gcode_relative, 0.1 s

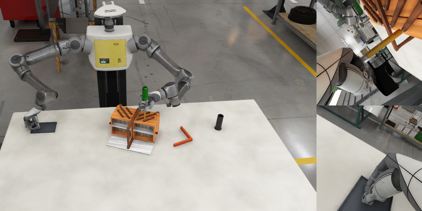R 531 -500 7, 20 11 -97, 11 -99 -9, 0, tips 19 45 123, 19 56 124, 7 47 74, -11 44 66. L 750 153 280, 89 -44 -8, 45 89 10, 0, tips 23 -65 115, 22 -42 71, 6 -40 72, -11 -39 64. Base. Camera 2077 -5 1333, -78 15 -60, 15 99 5

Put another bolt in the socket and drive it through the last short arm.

T1 M100 (ring) 0.0 0.0 0.9
T2 G91 G1 X0.0 Y-0.6 Z-0.2
